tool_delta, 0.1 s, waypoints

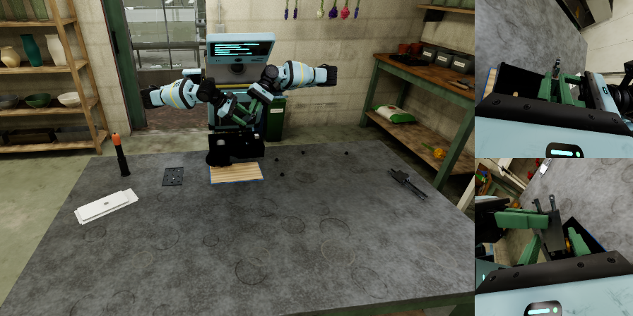R 33 513 1136, 79 61 7, -25 42 -87, 54. L 63 489 1130, -40 62 -68, -79 -61 -8, 12. Base. Camera 1593, 0 54 84, 100 0 0

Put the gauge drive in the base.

R500500500499501500446 L501501499500500500488 B500500500
